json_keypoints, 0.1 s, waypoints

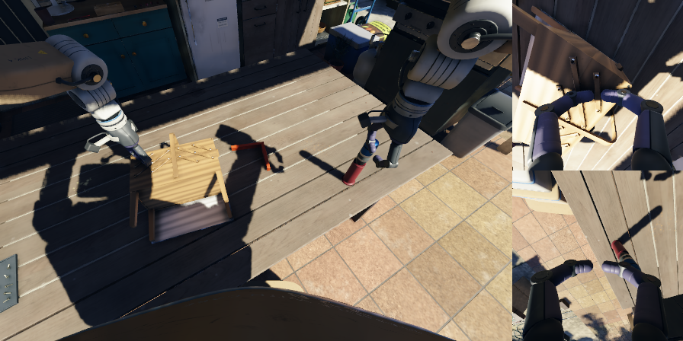R 419 -286 251, 0 0 -100, 100 5 0, 11, tips 0 -14 130, 0 14 130. L 484 341 147, -4 -5 -100, 61 79 -7, 9, tips 0 13 130, 0 -13 130. Base. Head 0 55. Camera 91 0 662, 57 0 -82, 0 -100 0
{"right": {"points": [418.9, -286.1, 370.5, 403.5, -286.7, 250.5, 434.8, -285.1, 250.6], "thumb": [0.0, -14.4, 129.7], "index": [0.0, 13.6, 130.4]}, "left": {"points": [488.6, 347.6, 266.6, 492.5, 352.8, 145.9, 474.9, 329.7, 147.9], "thumb": [0.0, 12.9, 129.6], "index": [0.0, -12.9, 130.2]}, "base": [0.0, 0.0, 0.000], "head": [0.000, 0.959]}

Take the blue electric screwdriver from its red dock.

{"right": {"points": [418.7, -286.2, 370.5, 403.4, -286.7, 250.4, 435.0, -285.3, 250.6], "thumb": [0.0, -14.0, 129.8], "index": [0.0, 13.7, 130.3]}, "left": {"points": [487.2, 346.0, 274.8, 491.3, 352.1, 154.2, 473.7, 329.0, 155.9], "index": [0.0, -13.1, 130.1]}, "base": [0.0, 0.0, -0.001], "head": [-0.006, 0.949]}
